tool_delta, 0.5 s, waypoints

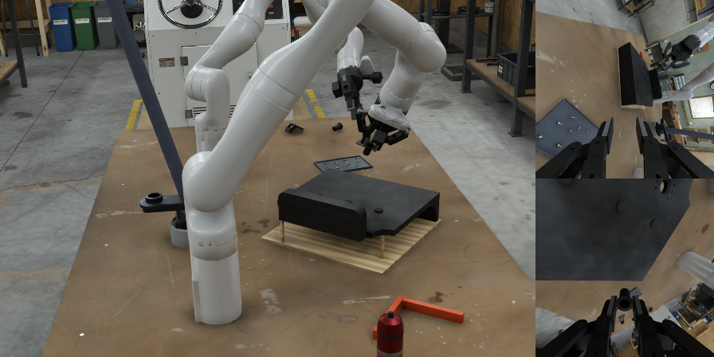R 225 607 1667, -26 82 51, -90 -40 19, 22. L 217 646 2048, -4 43 -90, -37 -84 -39, 32. Camera 814, -2 38 92, 100 4 0

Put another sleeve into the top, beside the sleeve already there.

R648499462542541504478 L469456415541493457500
